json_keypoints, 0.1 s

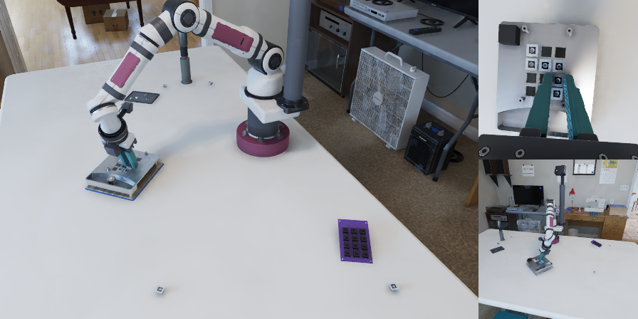R 424 24 52, -17 -35 -92, -74 66 -11, 16. Camera 478 984 721, -30 -75 -59, -93 38 0
{"arm": {"points": [443.7, 65.8, 162.2, 437.0, 12.1, 53.6, 410.1, 35.9, 49.5]}}

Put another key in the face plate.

{"arm": {"points": [441.3, 65.5, 161.3, 432.3, 14.2, 52.2, 410.4, 33.4, 48.9]}}
